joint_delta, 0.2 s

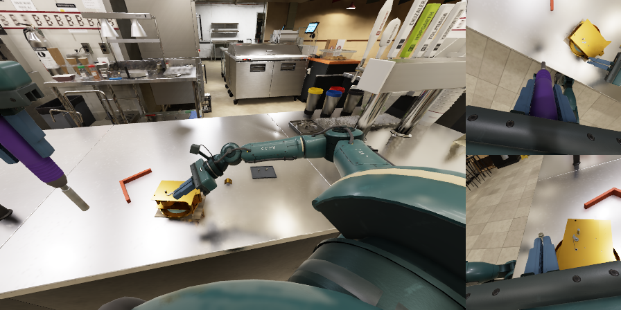R joints 68 57 -87 108 -54 31 -57, 449 -78 136, 16 87 -47, 97 -22 -8, 3. L joints 122 28 -93 86 -62 103 50, 450 112 379, 0 0 -100, -17 -98 0, 30. Torso joints 347. Base. Head -34 38. Camera 101 -48 528, 65 -44 -62, -56 -83 0

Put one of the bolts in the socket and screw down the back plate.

R453440541494524444462498 L501500500499500501500485 B500500500 E501500
